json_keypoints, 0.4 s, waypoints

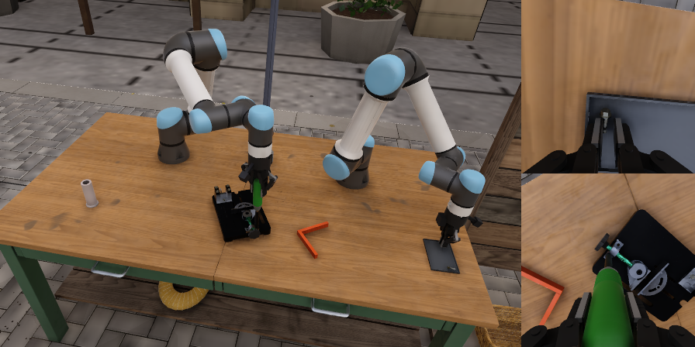R 493 65 224, 0 0 -100, -42 -91 0, 33. L 407 747 33, 0 0 -100, 99 13 0, 11. Camera 1505 226 1048, -79 -12 -60, -18 98 3
{"right": {"points": [492.9, 64.5, 343.6, 504.3, 88.6, 223.7, 481.8, 40.5, 223.6]}, "left": {"points": [406.1, 747.0, 152.9, 421.9, 748.6, 33.0, 391.2, 744.5, 32.9]}}

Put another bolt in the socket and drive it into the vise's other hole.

{"right": {"points": [492.8, 64.3, 338.7, 502.3, 84.3, 218.8, 483.8, 44.9, 218.7]}, "left": {"points": [406.2, 747.9, 151.7, 422.1, 749.5, 31.8, 391.3, 745.4, 31.7]}}
